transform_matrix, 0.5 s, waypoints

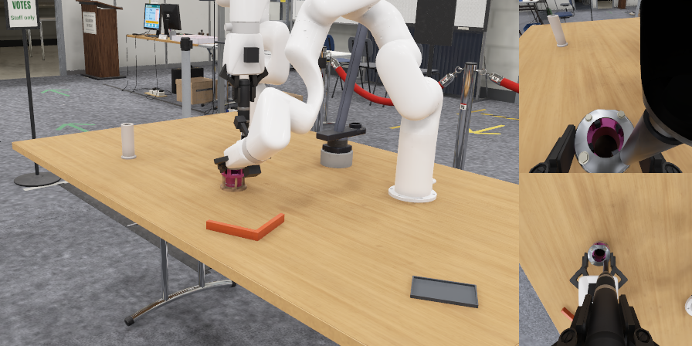R 391 17 264, 0 0 -100, -96 28 0, 32. L 407 6 70, -23 -83 -50, -96 27 -1, 67. Camera 1348 1200 510, -62 -73 -29, -76 65 2
right matrix: -0.275 -0.961 -0.001 0.391 -0.961 0.275 0.000 0.017 0.000 0.001 -1.000 0.264; gripper: 0.032
left matrix: -0.144 -0.963 -0.230 0.407 -0.482 0.271 -0.833 0.006 0.864 -0.009 -0.503 0.070; gripper: 0.067

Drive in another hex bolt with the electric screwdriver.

right matrix: -0.275 -0.961 0.005 0.392 -0.961 0.275 0.008 0.016 -0.009 -0.003 -1.000 0.276; gripper: 0.000
left matrix: -0.138 -0.963 -0.230 0.407 -0.484 0.268 -0.833 0.007 0.864 -0.004 -0.503 0.069; gripper: 0.050
